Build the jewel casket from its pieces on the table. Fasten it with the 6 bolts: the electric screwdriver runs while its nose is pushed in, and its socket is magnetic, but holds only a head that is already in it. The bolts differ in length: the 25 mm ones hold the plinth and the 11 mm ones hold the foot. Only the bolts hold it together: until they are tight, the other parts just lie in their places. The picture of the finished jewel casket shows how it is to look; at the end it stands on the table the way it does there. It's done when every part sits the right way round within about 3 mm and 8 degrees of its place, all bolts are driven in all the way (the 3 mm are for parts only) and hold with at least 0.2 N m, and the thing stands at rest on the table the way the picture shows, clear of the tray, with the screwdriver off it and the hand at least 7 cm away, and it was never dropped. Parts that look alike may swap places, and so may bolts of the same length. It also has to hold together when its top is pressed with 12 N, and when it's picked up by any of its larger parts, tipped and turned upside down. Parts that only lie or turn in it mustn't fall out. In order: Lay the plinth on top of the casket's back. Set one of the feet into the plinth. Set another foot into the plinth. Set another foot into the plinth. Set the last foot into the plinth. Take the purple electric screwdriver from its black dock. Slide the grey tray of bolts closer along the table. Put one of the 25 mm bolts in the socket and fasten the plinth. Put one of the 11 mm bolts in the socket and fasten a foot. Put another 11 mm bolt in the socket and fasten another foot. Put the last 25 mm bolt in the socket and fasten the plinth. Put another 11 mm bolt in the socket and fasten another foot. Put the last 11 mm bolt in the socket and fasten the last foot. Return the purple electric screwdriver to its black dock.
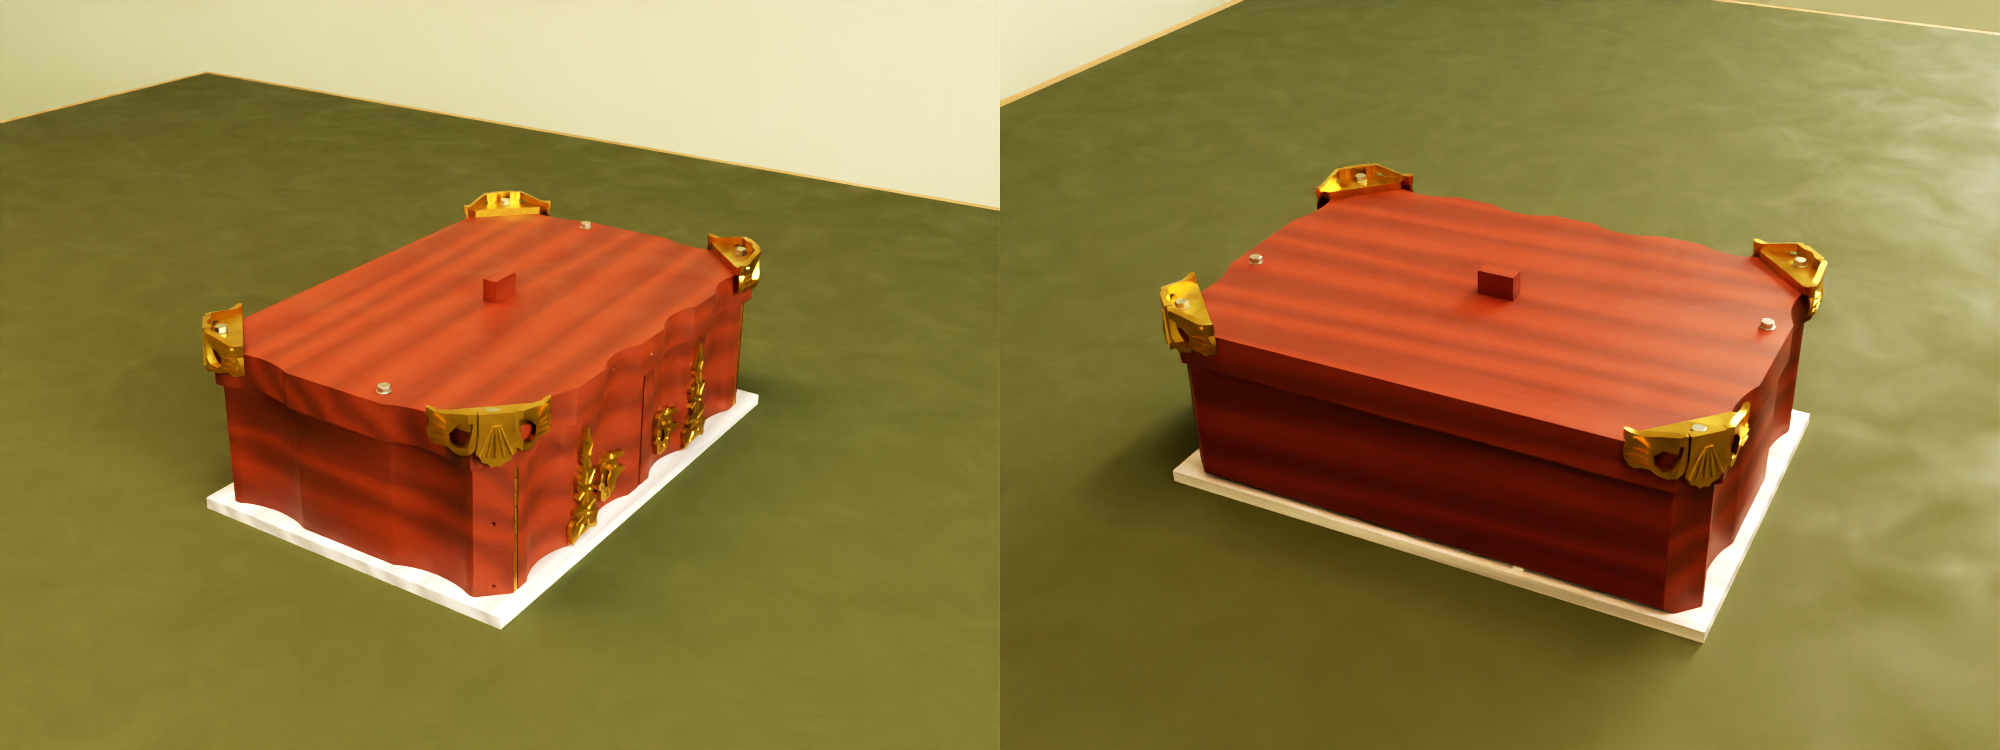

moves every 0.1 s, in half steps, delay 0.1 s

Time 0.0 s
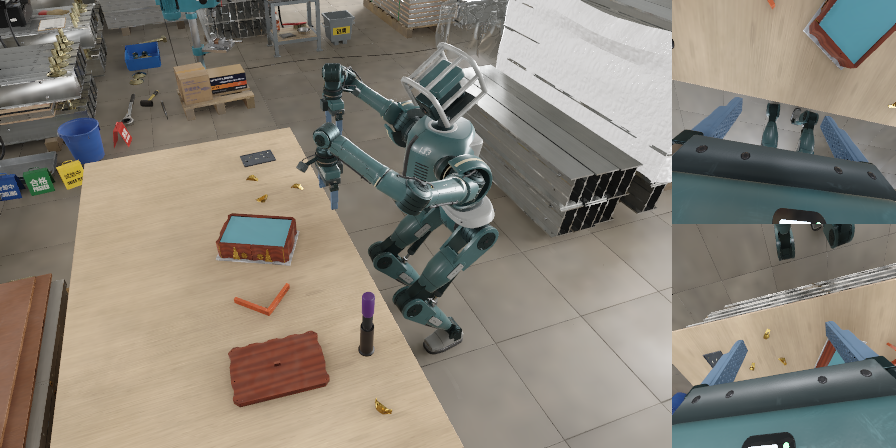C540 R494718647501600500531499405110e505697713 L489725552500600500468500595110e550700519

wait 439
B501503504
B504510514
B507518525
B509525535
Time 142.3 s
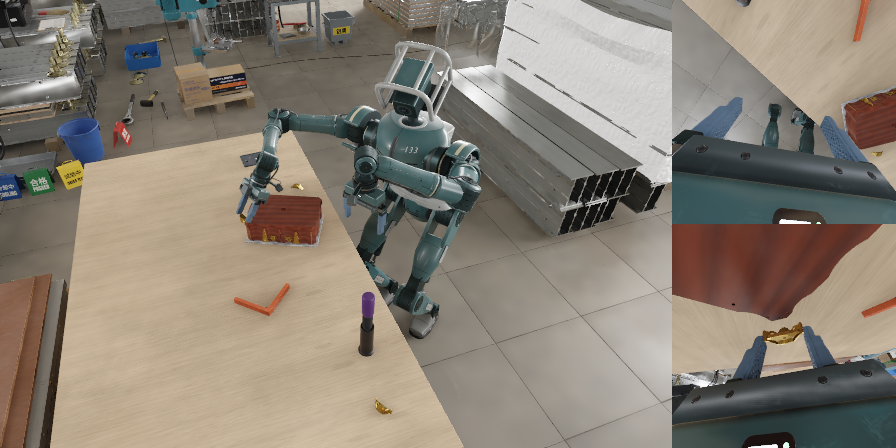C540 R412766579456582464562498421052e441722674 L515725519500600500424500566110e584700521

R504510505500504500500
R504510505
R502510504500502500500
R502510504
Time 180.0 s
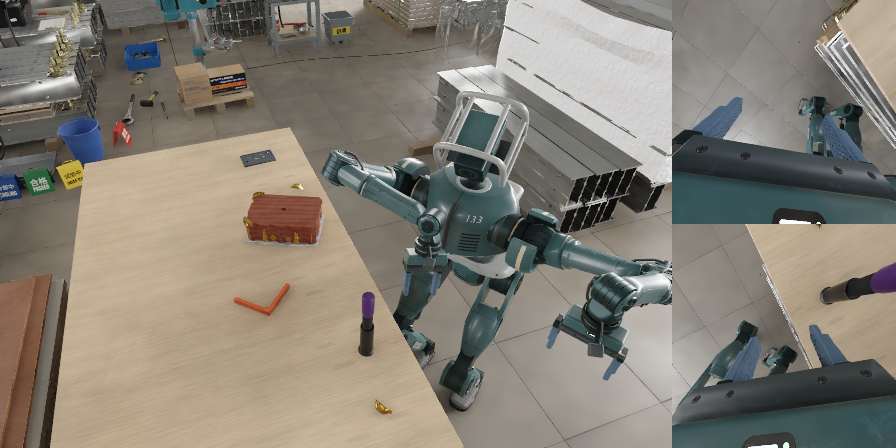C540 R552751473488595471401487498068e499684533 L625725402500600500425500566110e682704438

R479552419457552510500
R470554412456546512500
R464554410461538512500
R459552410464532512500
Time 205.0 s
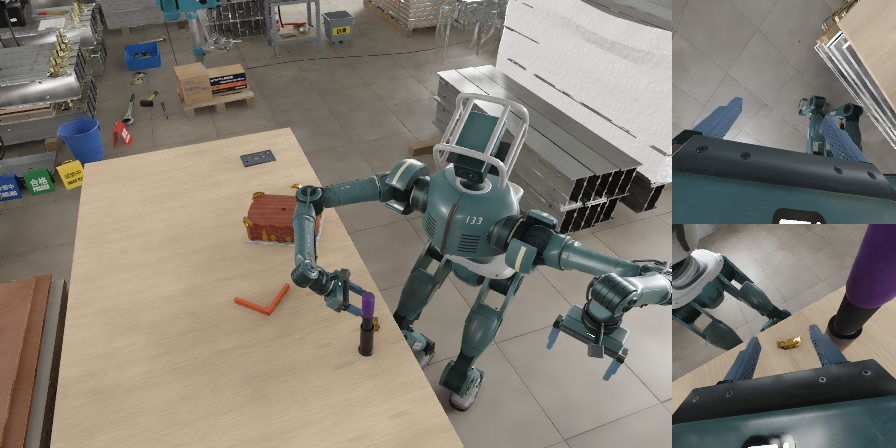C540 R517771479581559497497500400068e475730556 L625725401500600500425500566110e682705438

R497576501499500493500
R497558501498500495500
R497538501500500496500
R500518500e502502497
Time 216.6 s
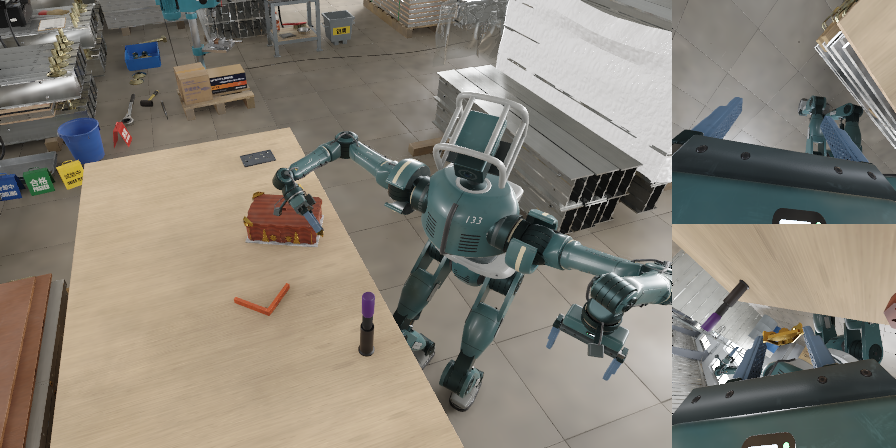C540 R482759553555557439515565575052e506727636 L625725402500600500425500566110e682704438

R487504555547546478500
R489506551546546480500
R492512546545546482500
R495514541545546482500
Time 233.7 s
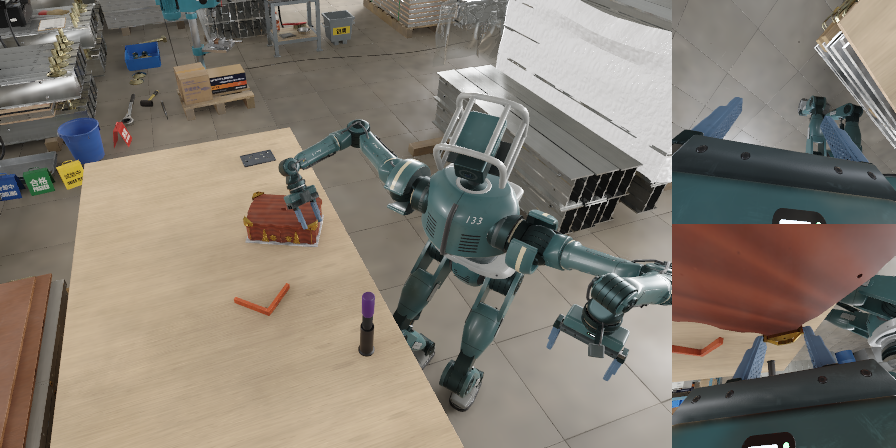C540 R475772574535581454579500561052e517719642 L626725401500600500425500566110e682704438

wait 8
R499506502502500501514
hold
R499504502
hold
hold
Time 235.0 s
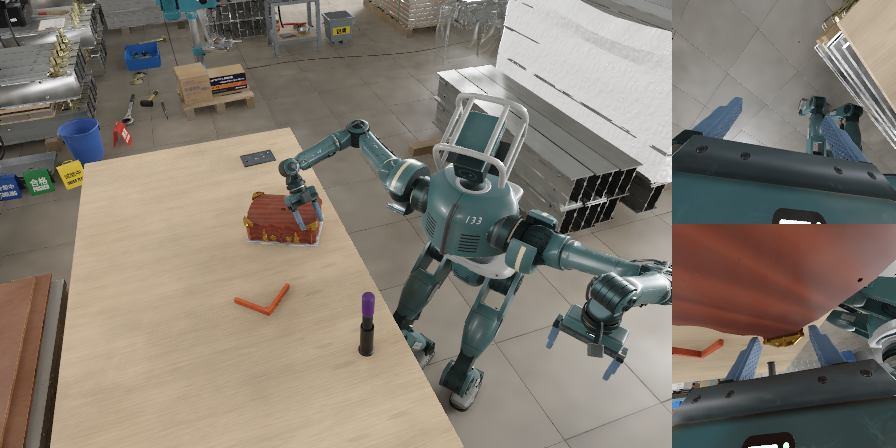C540 R474772575535582454579500561066e517719642 L625725402500600500425500566110e682704438

R497486505
R490466513
R488442516500498500500
R489420519502494501504
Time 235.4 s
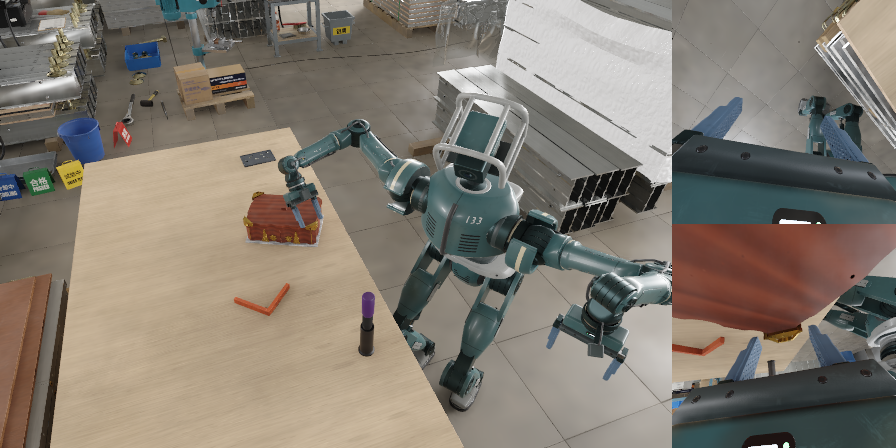C540 R474769576535582455579500561066e517719642 L625725401500600500425500566110e682704438

R491430543504476505500e489504496
R489458576508454509500
R485484595509438512500e487480490
R486498598510434515500e495456488
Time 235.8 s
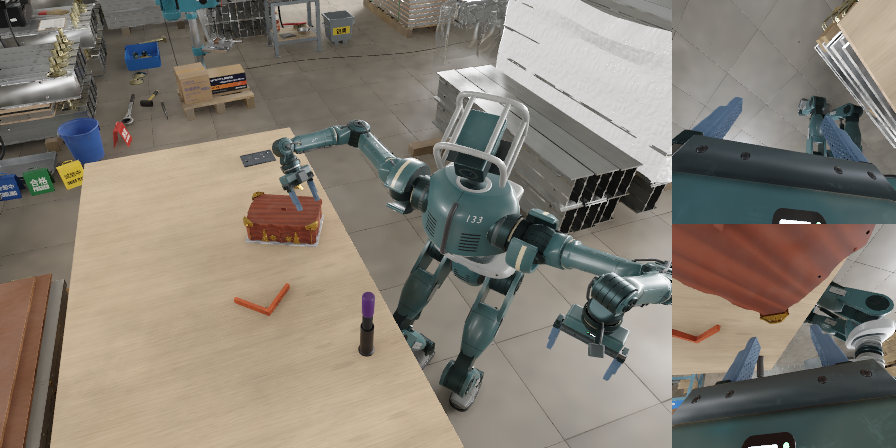C540 R471755586539585464568501574070e515719641 L625725401500600499425500566110e682704438

R485504595509432517500e505448491
R482508596508432518503e511446493
R481514595505432519500e517442494
R482518593504432518494e525444493
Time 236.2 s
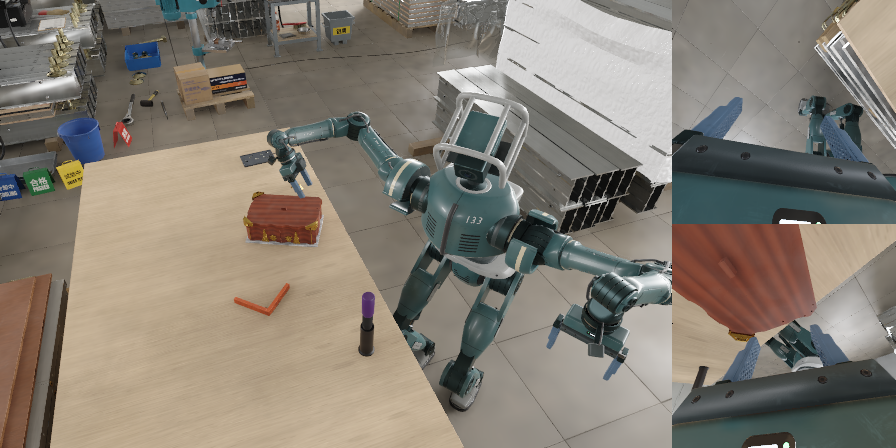C540 R468756606540591489525501597073e516709639 L625725401500600499425500566110e682704438

R480520592501432519500e526452494
R479524589496432519500
R477528588495432518500
R476532587493434517500
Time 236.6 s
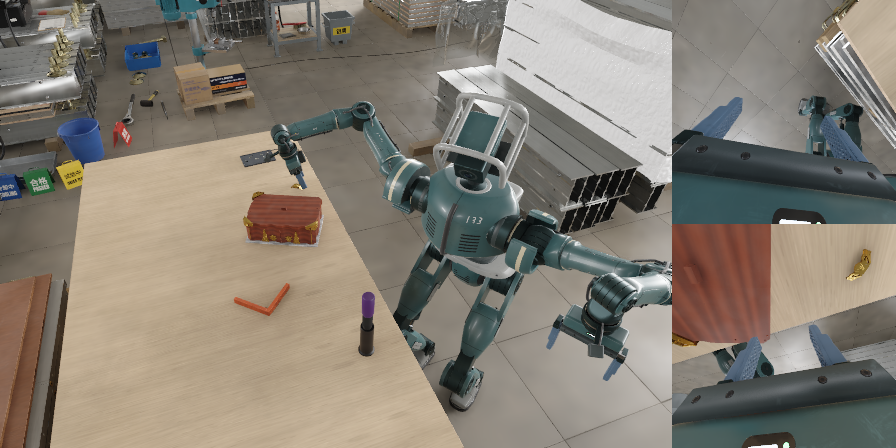C540 R464760626528596506475501597067e521700639 L625725401500600500425500566110e682704438

R477536586490434517500
R478542584488434516500
R480550583489434515500
R480558583489434512500
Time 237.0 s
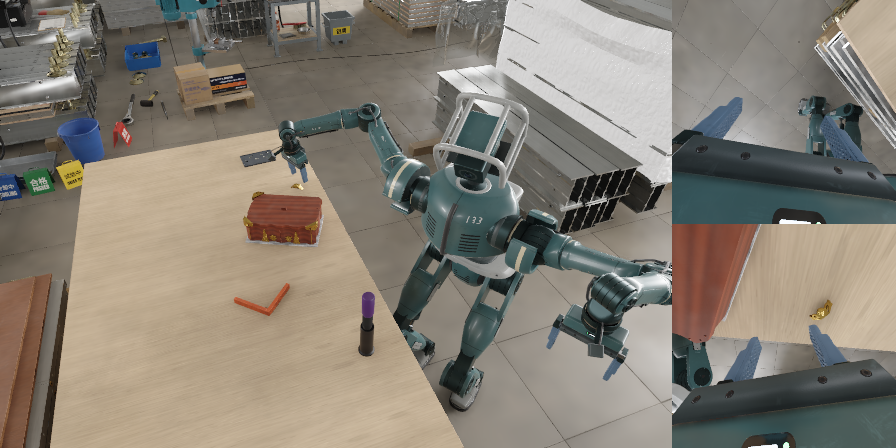C540 R459768644512599509433501574067e527704643 L625725401500600500425500566110e682704438

R483560571488444509500
R484560560489454507500
R488552541493466505500
R491542532495474504500
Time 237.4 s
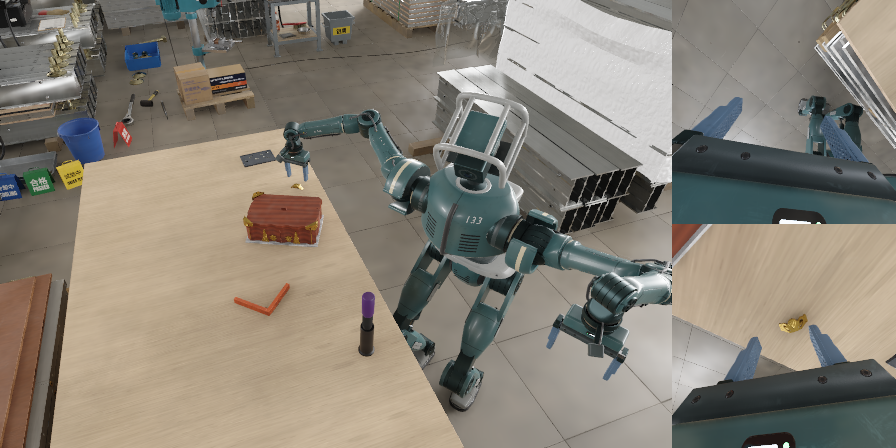C540 R455780660502600503409500541067e527712645 L625725402500600500425500566110e682704438

R496524519497486501500
hold
R500500500500498500500
hold
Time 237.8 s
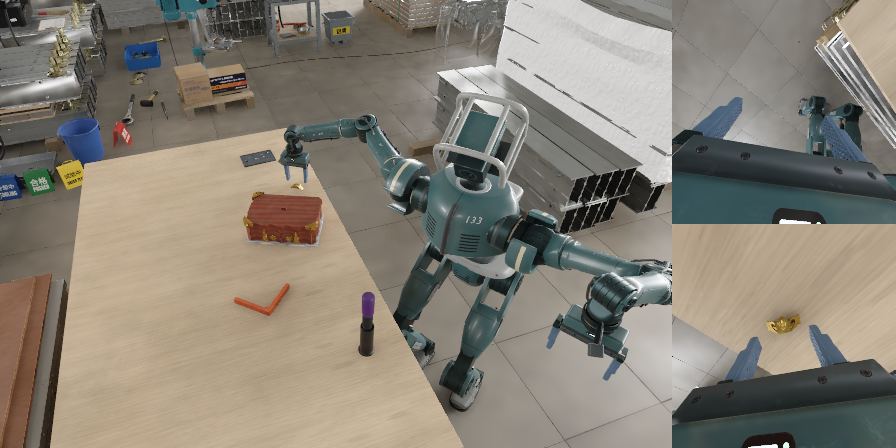C540 R454786664500600501405500530067e525716645 L625725402500600500425500566110e682704438

R500500500
hold
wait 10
R499510497e501510503
R498522496500502500500
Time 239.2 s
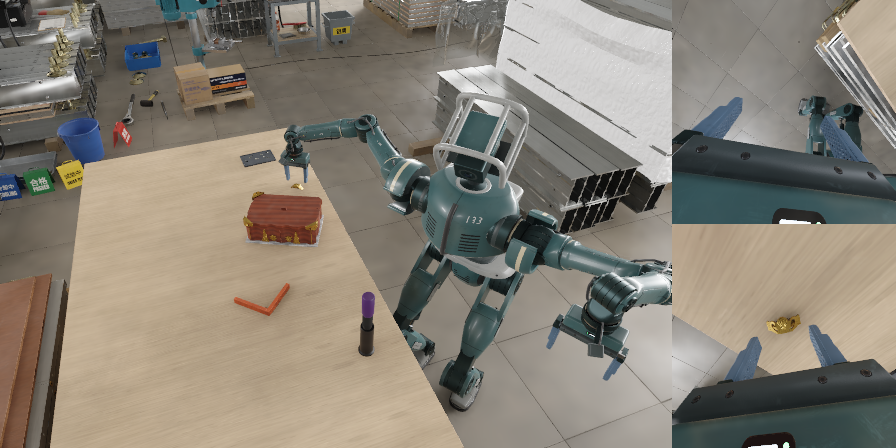C540 R454786664500600501404500529067e525716645 L625725401500600500425500566110e682704438

R498530496
R499530497
R499526497499500502500
R498522499
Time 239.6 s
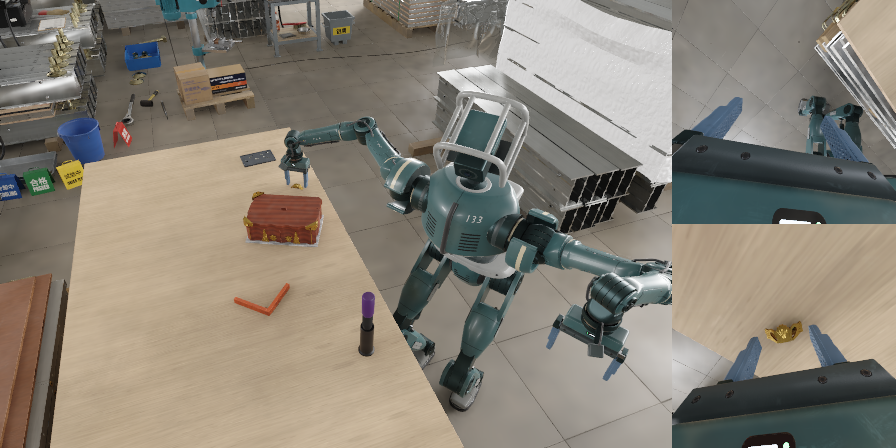C540 R454792663500600501405500530067e525718645 L625725401500600500425500566110e682704438

R498516499
R500512500
R502508501
R502510501
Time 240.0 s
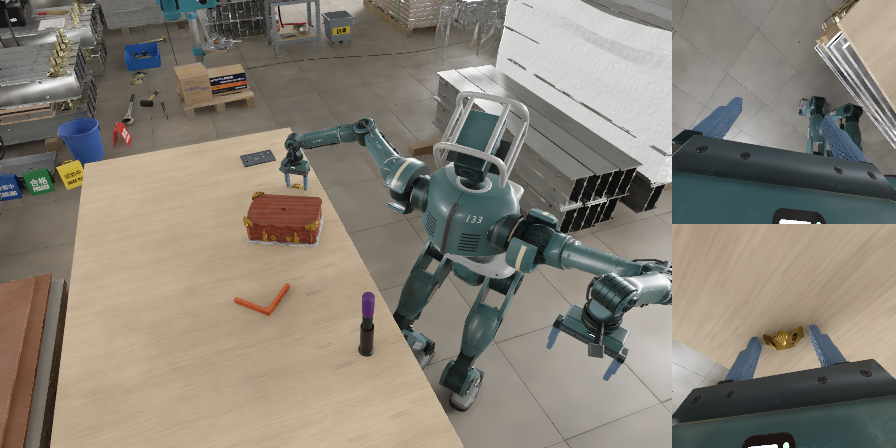C540 R454795663499600500405499530067e524720645 L625725401500600500425500566110e682704438

hold
R500510500500500500460
R500510500500500500460
R502510501502500501460
